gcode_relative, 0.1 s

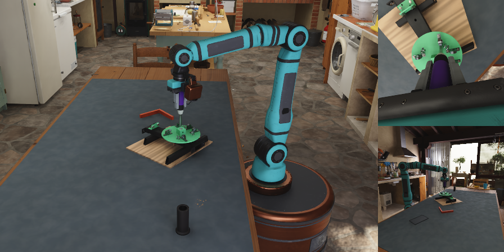R 519 211 204, 0 0 -100, -77 -64 0, 29. Base. Camera 379 1782 846, 6 -90 -43, -100 -7 1

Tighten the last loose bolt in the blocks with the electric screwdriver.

G91 G1 X0.1 Y0.1 Z5.2 A0.0 B0.0 C0.0 S0.3
